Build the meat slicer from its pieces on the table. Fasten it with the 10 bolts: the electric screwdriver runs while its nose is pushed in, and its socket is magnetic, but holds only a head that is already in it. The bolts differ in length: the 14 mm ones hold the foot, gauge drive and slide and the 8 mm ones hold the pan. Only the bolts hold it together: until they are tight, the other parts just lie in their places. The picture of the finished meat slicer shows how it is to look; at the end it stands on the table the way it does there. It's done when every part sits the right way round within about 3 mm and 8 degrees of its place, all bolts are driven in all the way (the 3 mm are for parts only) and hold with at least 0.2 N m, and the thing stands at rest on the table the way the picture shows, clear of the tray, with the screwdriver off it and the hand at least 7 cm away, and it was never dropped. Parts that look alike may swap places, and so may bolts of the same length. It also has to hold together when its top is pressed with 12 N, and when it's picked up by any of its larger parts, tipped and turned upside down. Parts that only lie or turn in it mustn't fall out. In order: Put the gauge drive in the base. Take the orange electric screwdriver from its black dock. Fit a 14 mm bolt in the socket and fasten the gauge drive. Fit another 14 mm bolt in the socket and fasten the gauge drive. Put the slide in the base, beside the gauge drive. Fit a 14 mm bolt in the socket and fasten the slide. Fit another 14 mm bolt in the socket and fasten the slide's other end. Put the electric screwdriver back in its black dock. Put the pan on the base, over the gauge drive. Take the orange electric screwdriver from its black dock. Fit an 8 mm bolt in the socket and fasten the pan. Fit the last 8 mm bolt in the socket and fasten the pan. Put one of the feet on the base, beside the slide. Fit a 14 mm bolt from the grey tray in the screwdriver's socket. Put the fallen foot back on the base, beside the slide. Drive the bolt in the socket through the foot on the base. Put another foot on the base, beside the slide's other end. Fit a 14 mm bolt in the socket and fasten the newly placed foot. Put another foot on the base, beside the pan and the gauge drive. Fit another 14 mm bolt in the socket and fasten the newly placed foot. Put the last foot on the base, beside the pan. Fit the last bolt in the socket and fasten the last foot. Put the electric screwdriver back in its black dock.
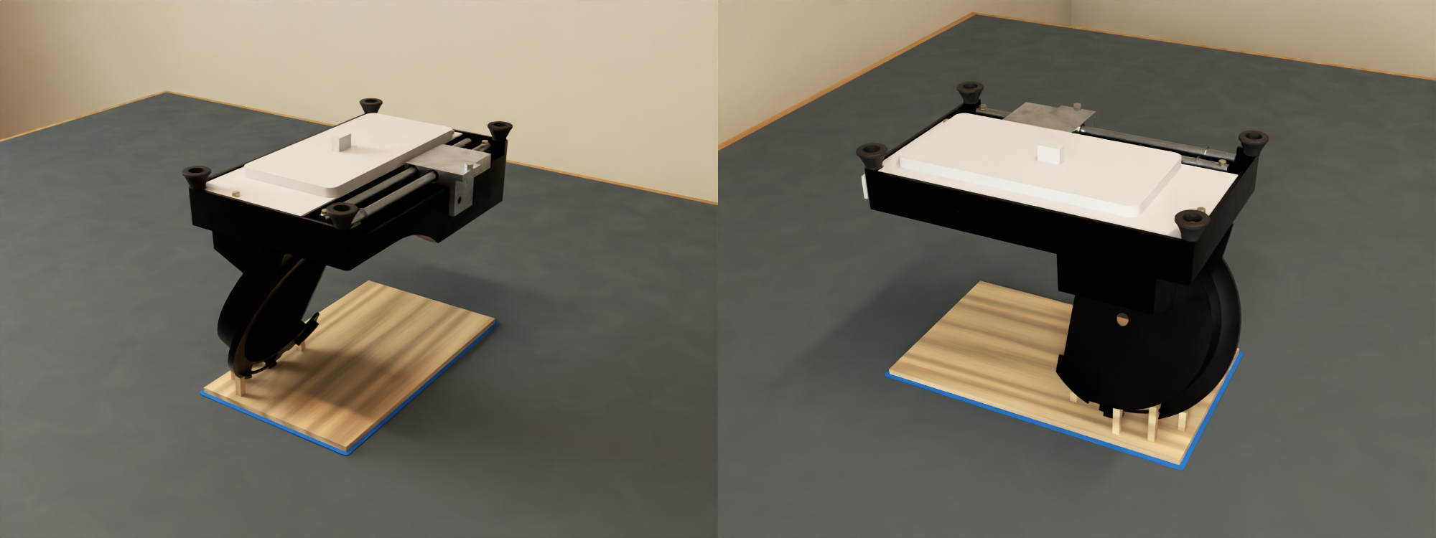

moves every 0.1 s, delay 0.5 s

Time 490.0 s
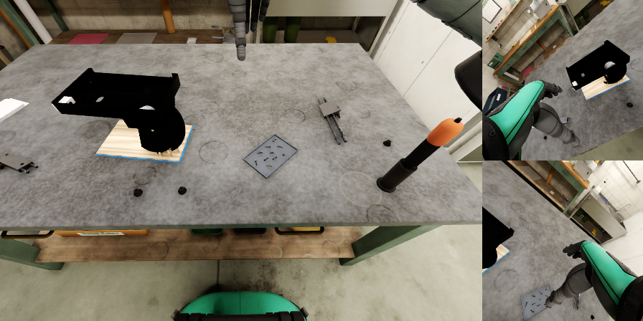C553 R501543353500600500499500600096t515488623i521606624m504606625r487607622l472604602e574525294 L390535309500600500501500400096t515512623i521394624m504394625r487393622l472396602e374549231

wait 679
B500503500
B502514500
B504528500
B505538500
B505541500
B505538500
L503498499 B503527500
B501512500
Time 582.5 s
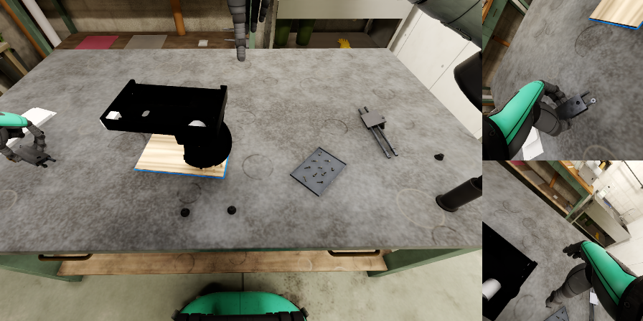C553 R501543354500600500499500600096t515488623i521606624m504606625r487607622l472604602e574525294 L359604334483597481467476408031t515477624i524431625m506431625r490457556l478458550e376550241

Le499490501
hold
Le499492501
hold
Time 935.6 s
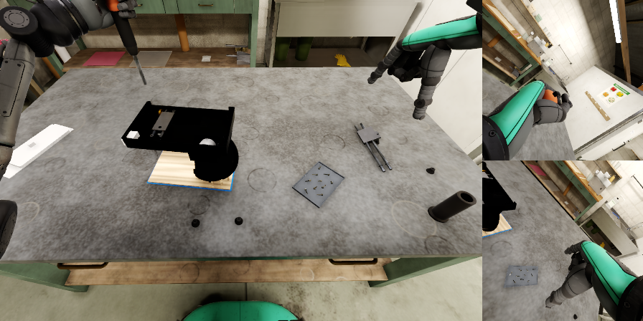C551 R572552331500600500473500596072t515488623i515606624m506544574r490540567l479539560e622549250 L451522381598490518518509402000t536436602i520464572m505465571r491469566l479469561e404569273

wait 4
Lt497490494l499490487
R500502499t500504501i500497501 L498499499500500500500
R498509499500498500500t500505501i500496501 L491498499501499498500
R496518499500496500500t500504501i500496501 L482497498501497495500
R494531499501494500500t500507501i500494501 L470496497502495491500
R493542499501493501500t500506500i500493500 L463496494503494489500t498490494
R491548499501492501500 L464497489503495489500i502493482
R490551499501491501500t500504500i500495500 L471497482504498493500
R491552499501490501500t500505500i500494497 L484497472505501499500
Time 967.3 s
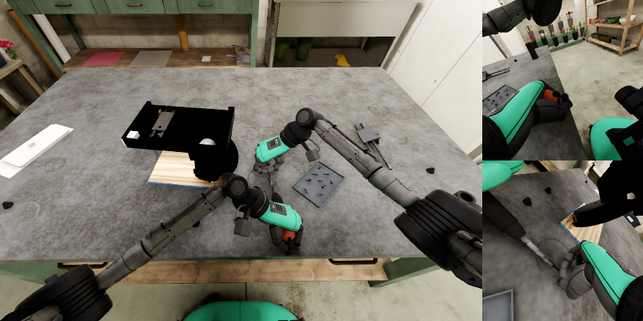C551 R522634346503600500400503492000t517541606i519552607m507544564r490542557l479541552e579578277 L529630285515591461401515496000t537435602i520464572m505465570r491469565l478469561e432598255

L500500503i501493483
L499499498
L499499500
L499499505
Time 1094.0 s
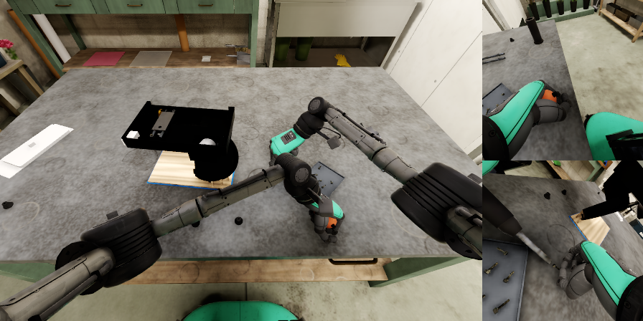C551 R534634352503600500404503472000t518541606i520551607m507544564r490542558l478541552e577570284 L550629291494590456403485483000t536435602i520464571m505465570r491469565l478469560e453585274

hold
hold
Ll499490488
hold
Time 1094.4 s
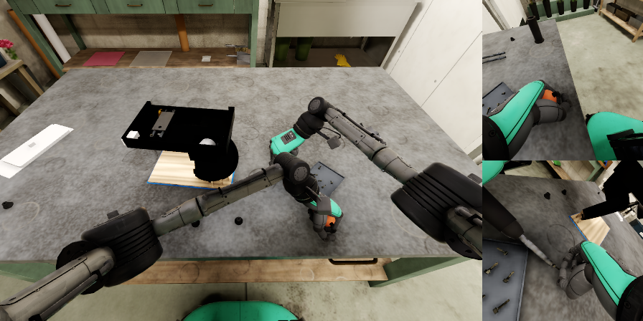C551 R534634352503600500404503472000t518541606i520551607m507544564r490542558l478541552e577570284 L550629292494590456402485483000t536435602i520464571m505465570r491469565l478469560e453585275

hold
hold
Lr501489490
hold
hold
hold
Lr500489489
hold
Lt498494496
hold
hold
L500500500r499489489
hold
Ll500489488
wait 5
Lt497495497
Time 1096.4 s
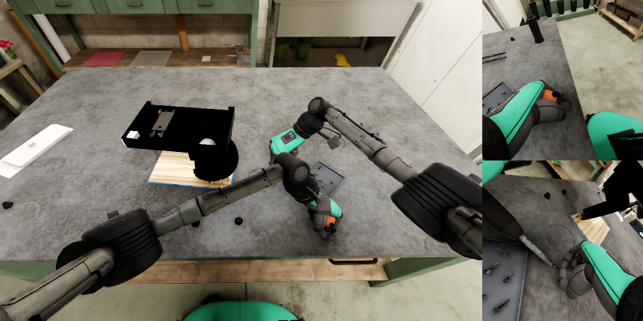C551 R534634352503600500404503472000t518541606i520551607m507544564r490542558l478541552e577570284 L550629292494590457403485483000t536435601i520464571m505465570r491469565l478469560e453585275

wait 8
L499500499
L498500503
L496499510500500499500
L498499508m501490485l499490488
L501499498
L501499498
L499499504500500500500
L499500504
L500500497
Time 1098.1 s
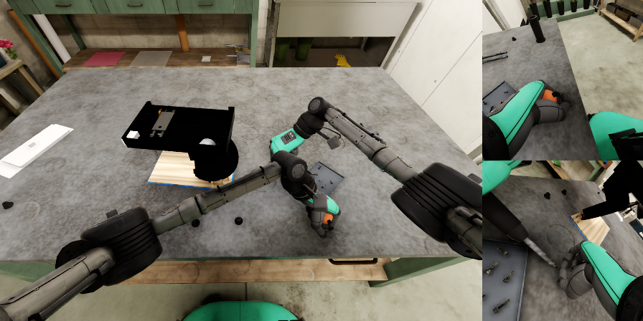C551 R534634352503600500404503472000t517541606i520551607m507544564r490542558l478541552e577570284 L549629294495590457402486483000t536435601i520464571m505465570r491469565l478469560e453585275

L499500498
L498499504r500490488
L497499506t498494497
hold
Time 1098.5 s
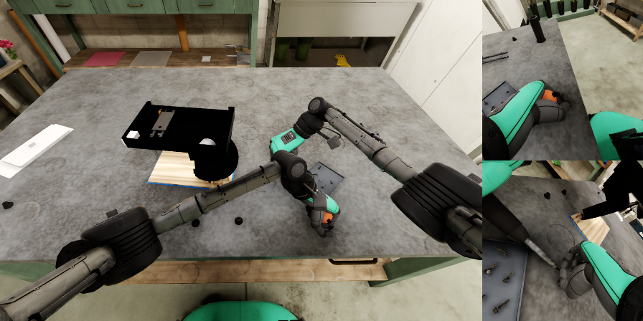C551 R534634352503600500404503472000t517541606i520551607m507544564r490542558l478541552e577570284 L549629294495590457402486483000t536435601i520464571m506465570r491469565l478469560e453585275

Lm500490484
hold
Lr501489489
hold
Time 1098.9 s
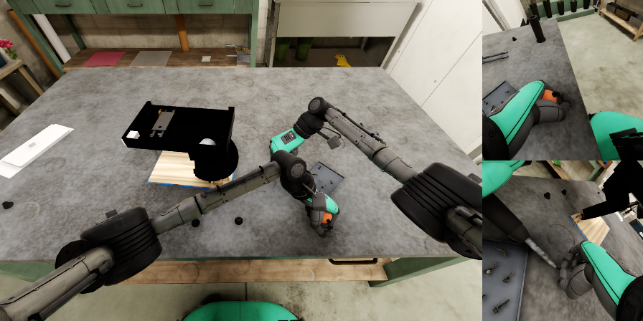C551 R534634352503600501404503472000t517541606i520551607m507544564r490542558l478541552e577570284 L549630294494590457402486483000t536435601i520464571m506465570r491469565l478469560e453585275

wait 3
Ll500489488
hold
hold
R500498500 Lt497493496
R500495500
R500491501t502504498 L500498501
R500488501 L500496498
R500489501 L498491493m500490485
R500492501 L496489490
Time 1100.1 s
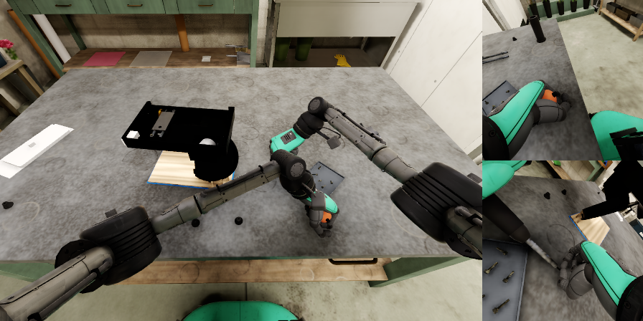C551 R534634352503600500404503472000t516541606i520551607m507544564r490542558l478541552e577570284 L549630295494590457402486484000t537435602i520464571m506465570r491469565l478469560e453585275

R499495500 L495489490r500489490
R499498500 L495491491
L497494495
Ll499490488
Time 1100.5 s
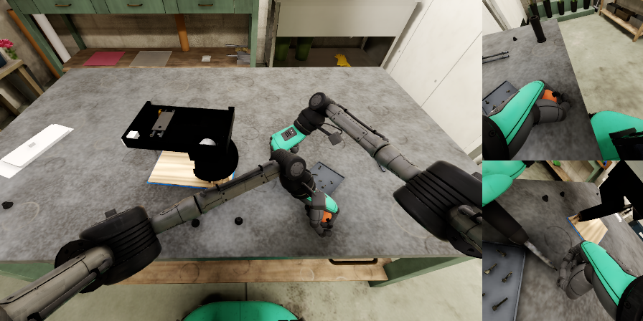C551 R534630353503600500404503472000t517541606i519551608m507544564r490542558l478541552e577569284 L548629294494590457402486483000t537435602i520464571m506465570r491469565l478469560e453585275

hold
Li501492484
hold
hold
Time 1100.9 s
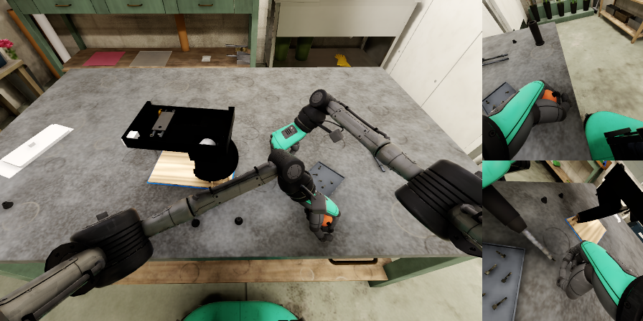C551 R534629353503600500404503472000t517541606i519551608m507544564r490542558l478541552e578568285 L546625290495590456402486483000t537435602i520464571m505465570r491469565l478469561e449586274

hold
Lr500489489
hold
hold
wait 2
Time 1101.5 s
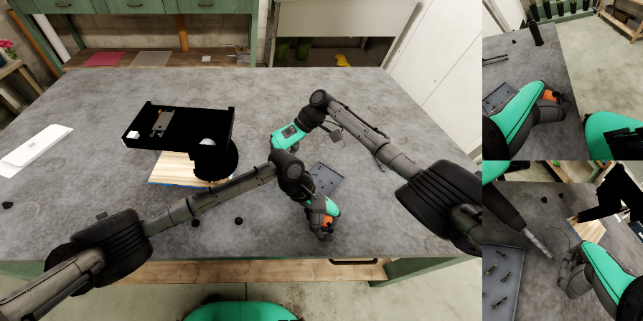C551 R534629353503600500404503472000t517541606i519551608m507544564r490542558l478541552e578568285 L546625290495590456402486483000t536435602i519464571m505465570r491469565l478469560e449586274

hold
hold
Li502493484
hold
hold
hold
Lm500491484
hold
hold
Ll500489487
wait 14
Lr500490488
hold
hold
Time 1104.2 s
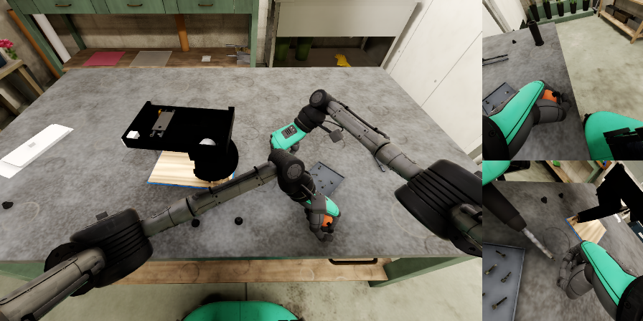C551 R534629353503600500404503472000t517541606i519551608m507544564r490542558l478541552e578568285 L546625290495590456402486483000t536435602i520464571m505465570r491469565l478469560e449586274

Ll499490488
Lr501489489
hold
Li502493484
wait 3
